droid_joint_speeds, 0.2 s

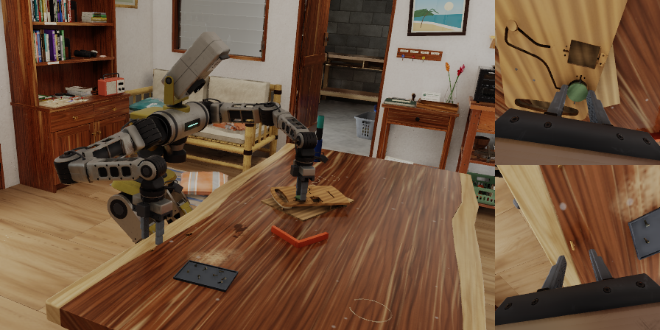R joints 125 109 -115 111 -97 102 -76, 272 -512 53, -1 -1 -100, 98 -18 0, 44. L joints 98 5 -106 54 -75 82 83, 556 32 53, 0 0 -100, 58 -81 1, 37. Torso joints 266. Base. Camera 933 -1491 669, -35 88 -31, 92 38 6

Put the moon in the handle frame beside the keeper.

[0.00, 0.00, 0.00, 0.00, 0.00, 0.00, 0.00, 0.60, -0.01, 0.00, 0.00, 0.00, 0.00, -0.01, 0.00, 1.00, 0.000, 0.000, 0.000, 0.00]
